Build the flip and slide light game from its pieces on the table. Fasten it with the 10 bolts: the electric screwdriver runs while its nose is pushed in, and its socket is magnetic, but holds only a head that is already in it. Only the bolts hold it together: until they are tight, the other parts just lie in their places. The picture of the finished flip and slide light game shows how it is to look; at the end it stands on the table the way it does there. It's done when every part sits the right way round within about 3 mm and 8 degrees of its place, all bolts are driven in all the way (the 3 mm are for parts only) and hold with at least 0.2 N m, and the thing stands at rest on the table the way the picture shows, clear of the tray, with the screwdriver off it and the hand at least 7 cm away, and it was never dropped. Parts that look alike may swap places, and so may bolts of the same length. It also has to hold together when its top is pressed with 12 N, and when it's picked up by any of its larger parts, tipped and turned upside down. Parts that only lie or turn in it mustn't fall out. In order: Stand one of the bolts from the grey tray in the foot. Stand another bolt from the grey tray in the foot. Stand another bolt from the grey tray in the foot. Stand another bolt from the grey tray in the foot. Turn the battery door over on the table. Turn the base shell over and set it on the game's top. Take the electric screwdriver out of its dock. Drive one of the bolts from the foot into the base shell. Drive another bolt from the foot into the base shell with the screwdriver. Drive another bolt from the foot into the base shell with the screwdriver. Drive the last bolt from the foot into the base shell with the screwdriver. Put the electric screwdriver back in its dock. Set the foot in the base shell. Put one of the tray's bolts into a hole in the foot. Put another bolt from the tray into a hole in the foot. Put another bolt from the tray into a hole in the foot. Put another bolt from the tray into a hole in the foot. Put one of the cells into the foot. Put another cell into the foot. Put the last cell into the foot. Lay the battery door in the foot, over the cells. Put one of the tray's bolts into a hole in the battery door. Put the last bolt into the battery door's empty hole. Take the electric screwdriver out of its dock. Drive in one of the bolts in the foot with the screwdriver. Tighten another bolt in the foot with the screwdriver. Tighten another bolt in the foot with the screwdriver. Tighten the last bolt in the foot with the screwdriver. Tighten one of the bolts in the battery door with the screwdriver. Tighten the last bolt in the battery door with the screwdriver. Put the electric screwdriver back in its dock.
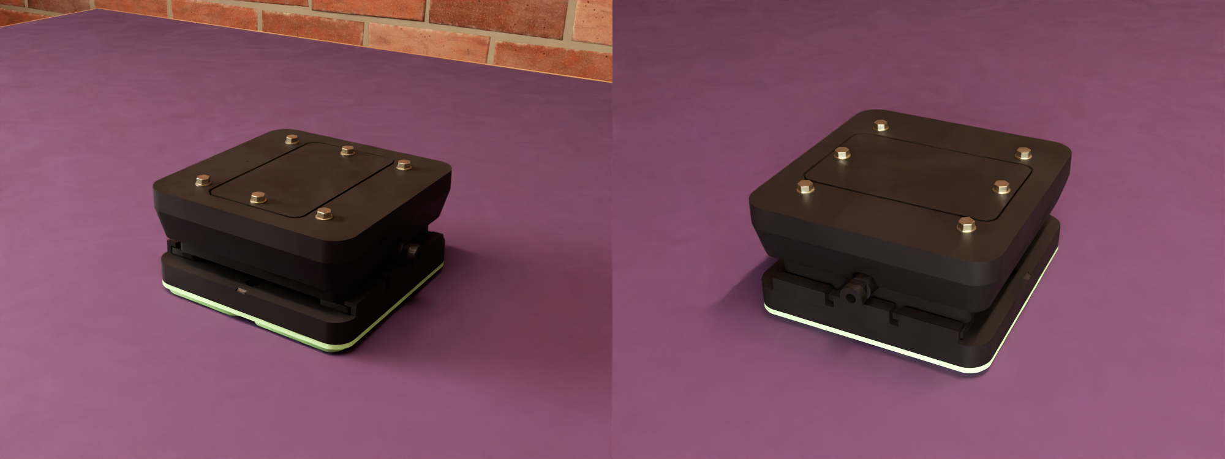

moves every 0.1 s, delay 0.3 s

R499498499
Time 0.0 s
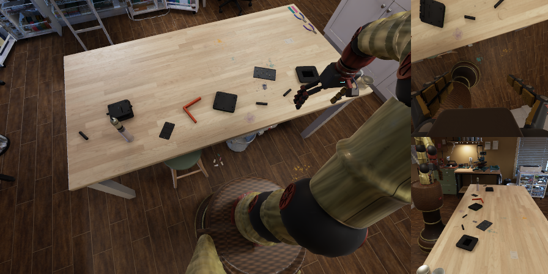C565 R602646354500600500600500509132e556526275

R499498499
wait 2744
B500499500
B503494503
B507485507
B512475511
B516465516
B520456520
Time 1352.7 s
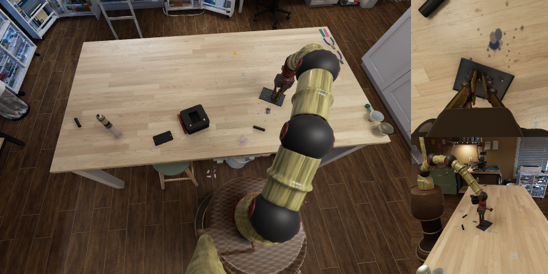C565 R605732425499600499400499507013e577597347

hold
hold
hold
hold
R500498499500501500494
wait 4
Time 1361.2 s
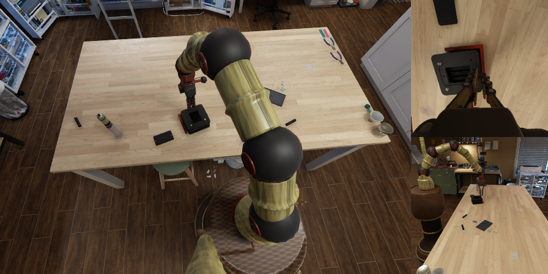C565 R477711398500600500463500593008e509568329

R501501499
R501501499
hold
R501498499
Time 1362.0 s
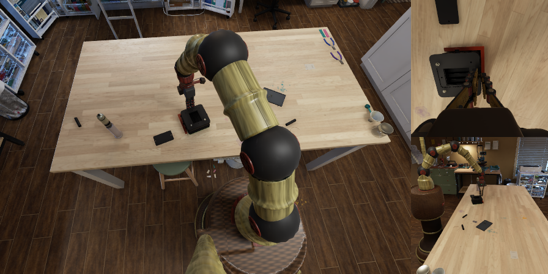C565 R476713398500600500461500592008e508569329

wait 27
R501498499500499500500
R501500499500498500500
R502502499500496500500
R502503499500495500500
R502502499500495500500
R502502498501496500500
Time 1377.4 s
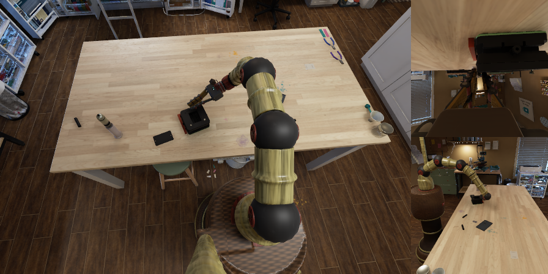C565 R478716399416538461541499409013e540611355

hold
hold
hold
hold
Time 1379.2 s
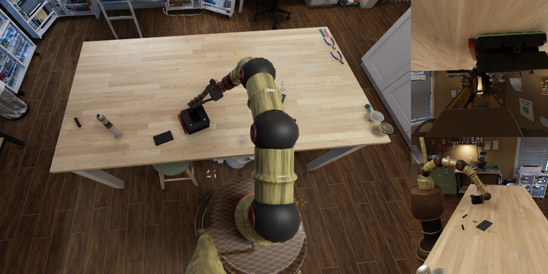C565 R478716399416538461541499409008e540611355

hold
hold
hold
hold
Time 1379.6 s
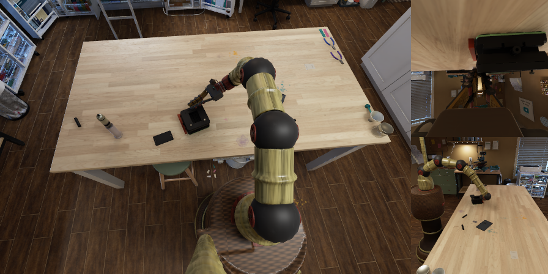C565 R479716399416538461541499409008e540611356

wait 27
R501496499
R501491498
R501486497501500498500
R499486496504500493500
R497487495507500487500
R495490493508500482500
R494491493509500479500
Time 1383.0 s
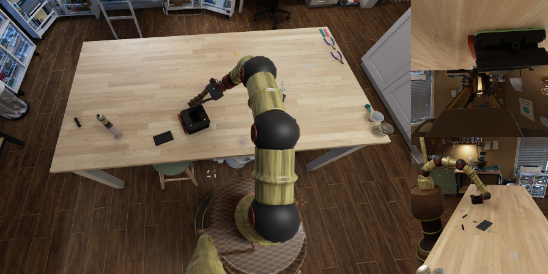C565 R478713398416540462541499409008e539605353

R493494492510500478500
R493493494510500478500
R493494492510500478500
R494495492510500478500
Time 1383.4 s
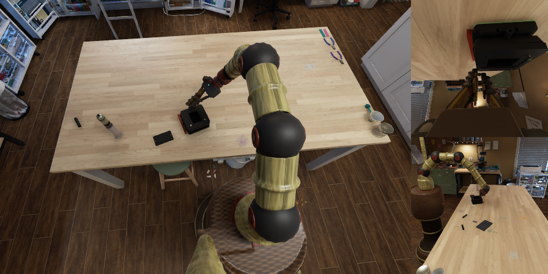C565 R476711397427560467541499409008e534591348

R494496491510500478500
R493497492510500478500
R492497492510500478500
R492498492510500478500
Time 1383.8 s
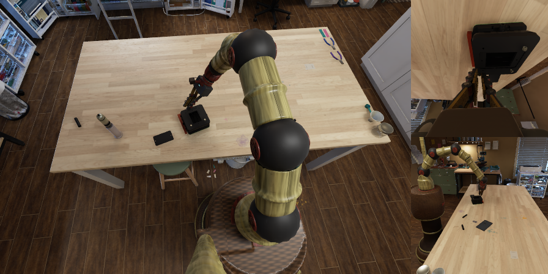C565 R473709394449583478540500408008e525575338

R493498492510500478500
R493499492510500479500
R493501492509500481500
R495502494507500485500
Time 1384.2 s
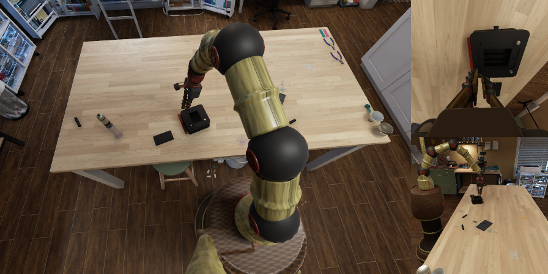C565 R470709392477597491540501408008e514566329

R498503497504500491500
R501503499
R502502499501500499500
R502501499
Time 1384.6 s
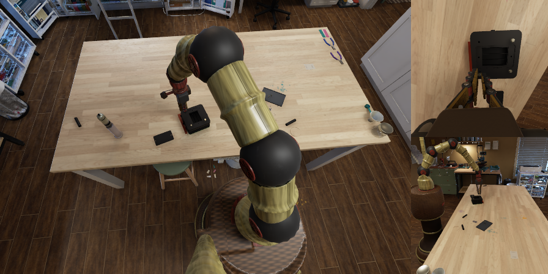C565 R468710389505600504540502409008e502564323

R501501498
hold
hold
hold
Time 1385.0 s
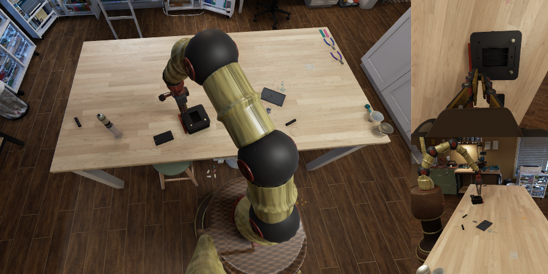C565 R468712389506600505540502409008e501565323

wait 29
R501499499
R500501500
R500503500
R500503500
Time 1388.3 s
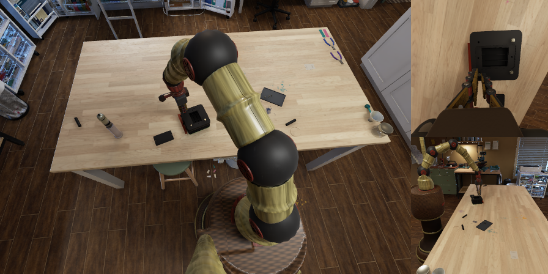C565 R468712389506600505540502409008e501565323

R501502499
R502501499
R503501499
R502501499
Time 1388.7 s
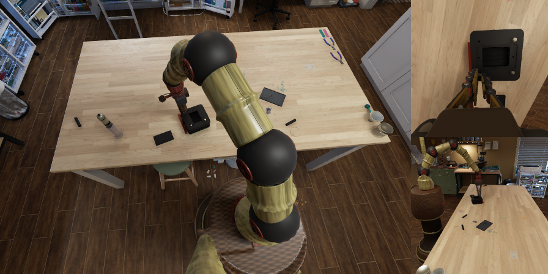C565 R467714389507600505540502409008e501566324

R501501499
R500501498
R501501498
hold
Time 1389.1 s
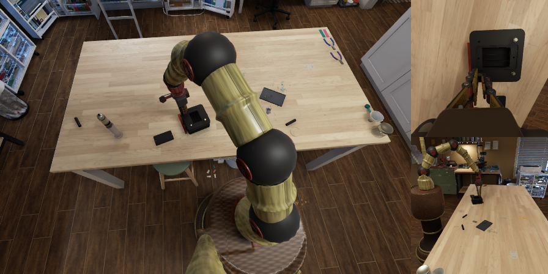C565 R468715389506600505540502409008e501567324

hold
R501498499
R501498499500500500505
hold
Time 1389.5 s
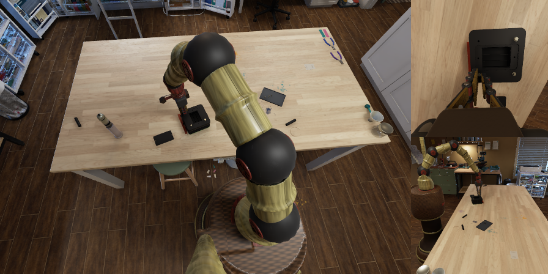C565 R468716389506600505540502409008e501567324

hold
hold
hold
hold
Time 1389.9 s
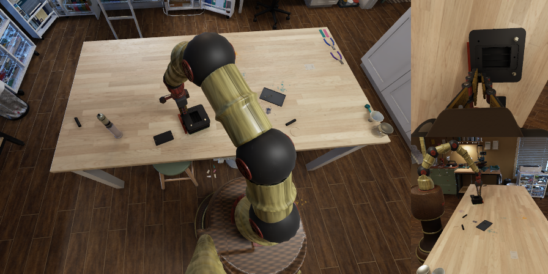C565 R468716389507600505540502409008e500568324

hold
hold
hold
hold
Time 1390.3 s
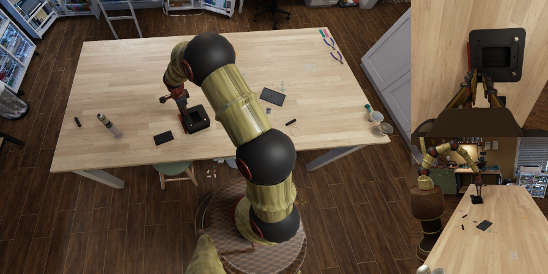C565 R468716389507600505540502409013e500568325

hold
hold
hold
hold
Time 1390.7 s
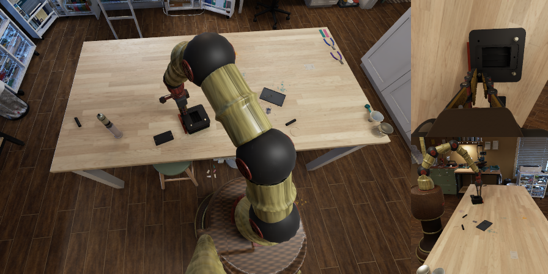C565 R468716389507600505540502409013e500568325

hold
hold
hold
hold
hold
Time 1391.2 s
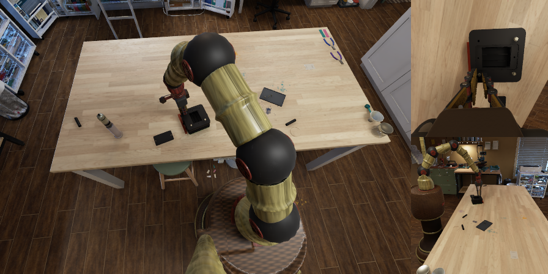C565 R468716389507600505540502409013e500568325

hold
hold
hold
hold
hold
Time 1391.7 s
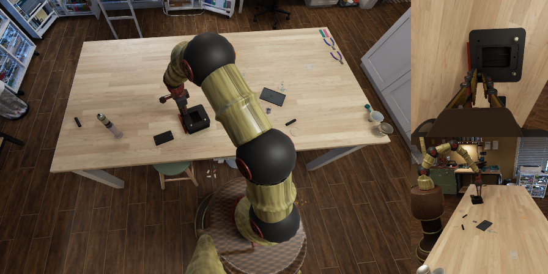C565 R468716389507600505540502409013e500568325

hold
hold
hold
hold
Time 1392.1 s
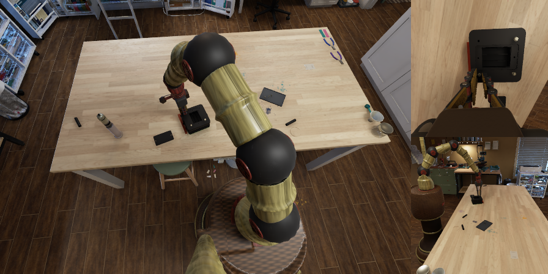C565 R468716389507600505540502409013e500568325

hold
hold
hold
hold
hold
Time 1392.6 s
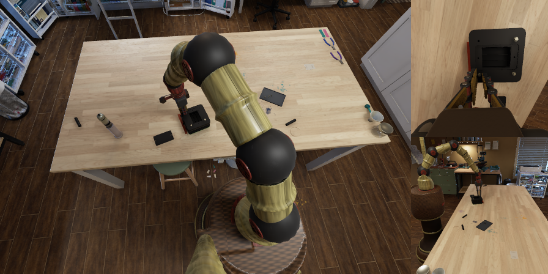C565 R468716389507600505540502409013e500568325

hold
hold
hold
hold
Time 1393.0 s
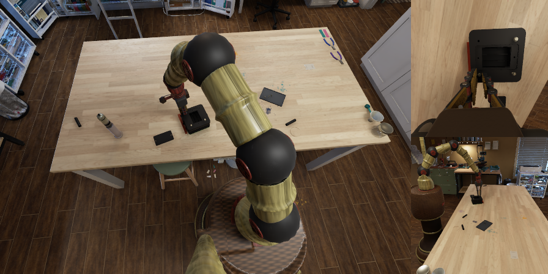C565 R468716389507600505540502409013e500568325

hold
hold
hold
hold
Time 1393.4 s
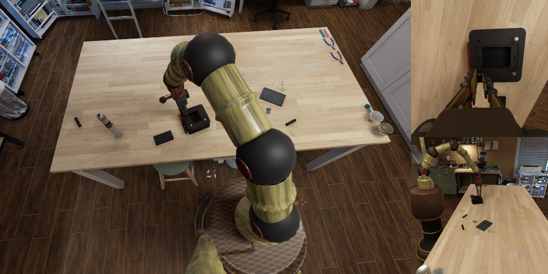C565 R468716389507600505540502409013e500568325

hold
hold
hold
hold
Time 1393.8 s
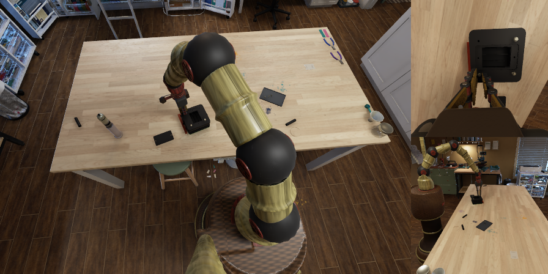C565 R468716389507600505540502409013e500568325

hold
hold
hold
hold
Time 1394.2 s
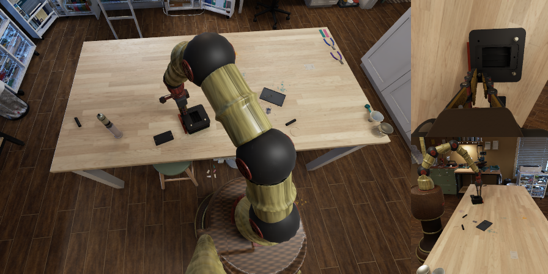C565 R468716389507600505540502409013e500568325

hold
hold
hold
hold
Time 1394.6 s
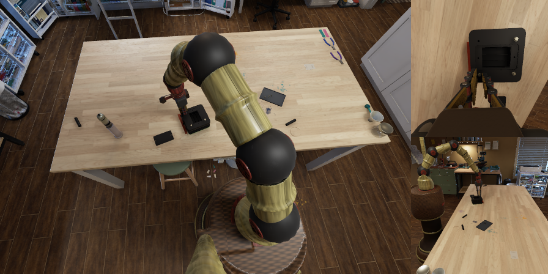C565 R468716389507600505540502409013e500568325

hold
hold
hold
hold
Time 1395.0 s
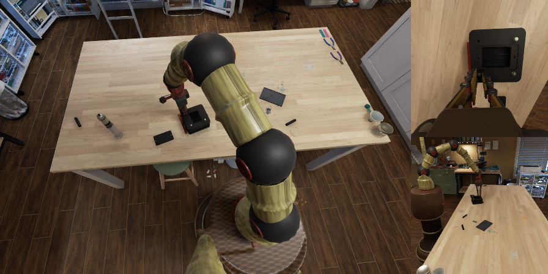C565 R468716389507600505540502409013e500568325

hold
hold
hold
hold
hold
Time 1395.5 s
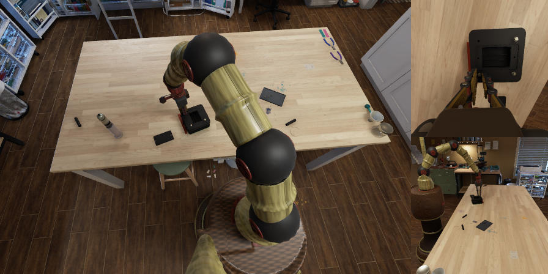C565 R468716389507600505540502409013e500568325

hold
hold
hold
hold
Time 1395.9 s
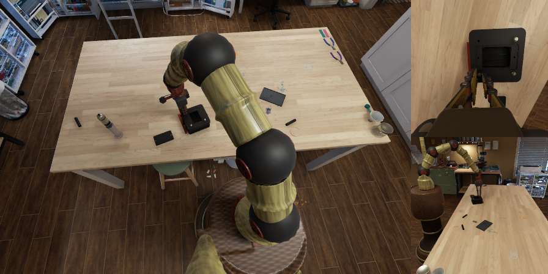C565 R468716389507600505540502409013e500568325

hold
hold
hold
hold
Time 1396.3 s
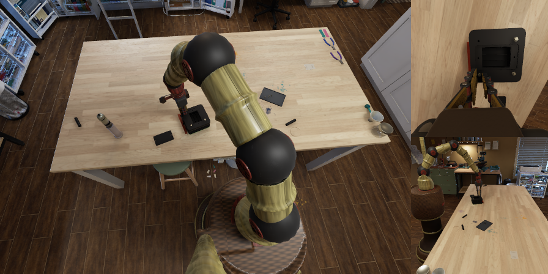C565 R468716389507600505540502409013e500568325

hold
hold
hold
hold
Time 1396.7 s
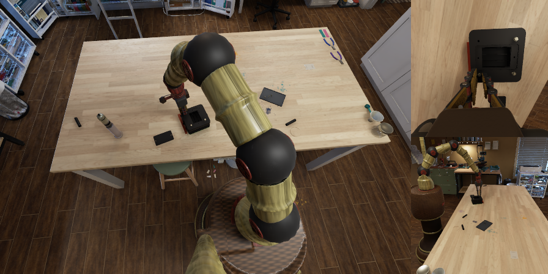C565 R468716389507600505540502409013e500568325

hold
hold
hold
hold
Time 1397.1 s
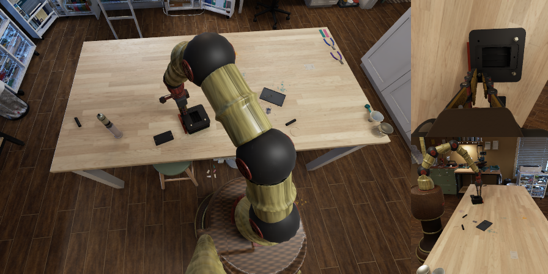C565 R468716389507600505540502409013e500568325

hold
hold
hold
hold
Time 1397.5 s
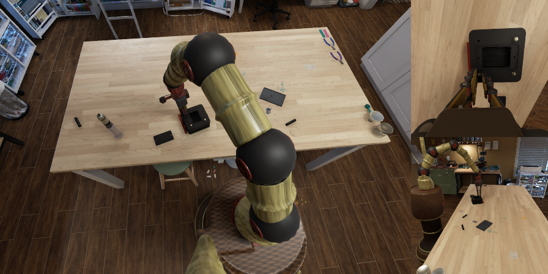C565 R468716389507600505540502409013e500568325

hold
hold
hold
hold
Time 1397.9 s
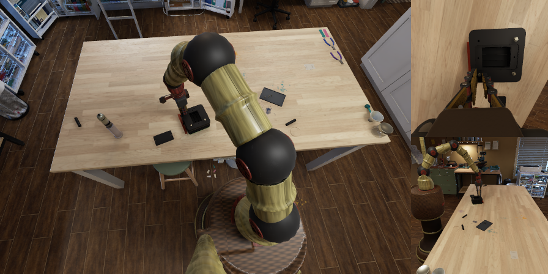C565 R468716389507600505540502409013e500568325

hold
hold
hold
hold
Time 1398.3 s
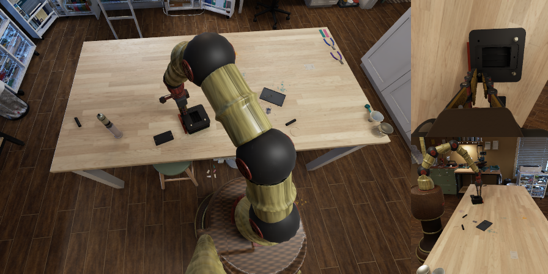C565 R468716389507600505540502409013e500568325

hold
hold
hold
hold
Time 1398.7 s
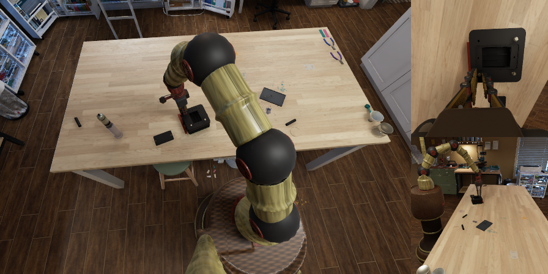C565 R468716389507600505540502409013e500568325

hold
hold
hold
hold
hold
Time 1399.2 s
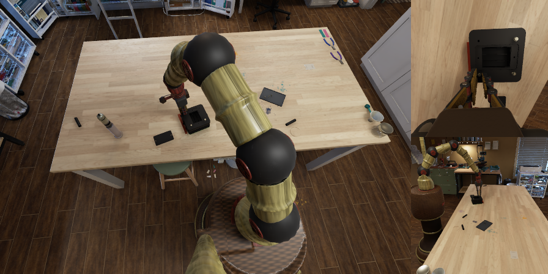C565 R468716389507600505540502409013e500568325

hold
R501498499
R501494499
R502488499500499500500
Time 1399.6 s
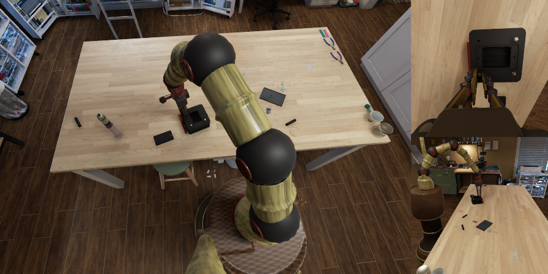C565 R468716389507600505540502409013e500568325

R512484503500494500500
R526485507500487501505
R540489511500480501500
R548493512500476501500
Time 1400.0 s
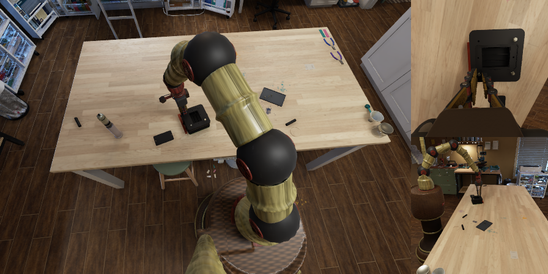C565 R468714389507600505541502409013e501566324

R552496514500473501500
R553498513500473501500
R552498514500473501500
R552498514500473501500
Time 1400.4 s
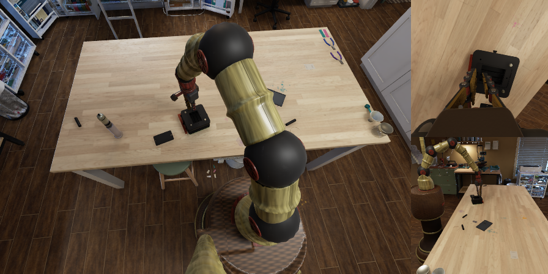C565 R481710393504600507562503422019e510562324

R553498515500473501500
R553498516500473501500
R553498516500473500500
R552499515500473500500
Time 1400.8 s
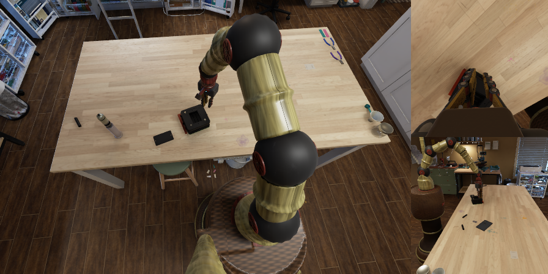C565 R505710400498600506589505455018e526561329

R552499515500473500500
R552499516499473500500
R553498516499473500500
R552497517499473500500
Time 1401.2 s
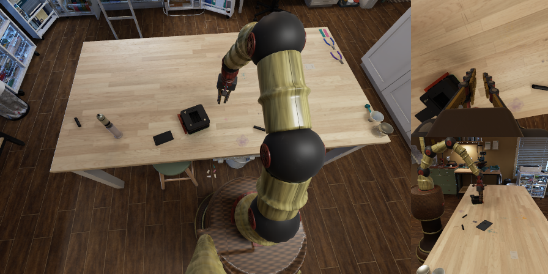C565 R526710406494600504599506492018e538563333

R552498516500473500500
R552499516499473500500
R552500516499473500500
R552501517499473500500
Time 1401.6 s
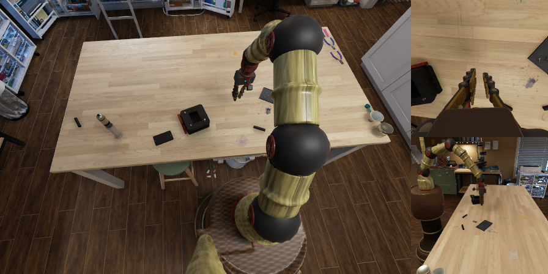C565 R547709413492600500595508530018e550568337

R551505516500473499500
R549508516500474499500
R546514515500475499500
R543521514499476499500
